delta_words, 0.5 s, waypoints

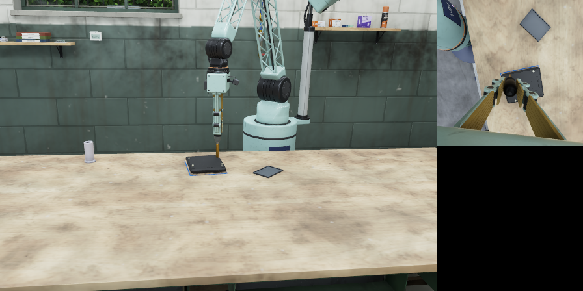R 4 419 1633, 0 100 -1, -15 -1 -99, 32. Base. Camera 580, 0 29 96, 100 -2 0

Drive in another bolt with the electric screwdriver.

R up 11 tipaway 0 close 12 B500500500
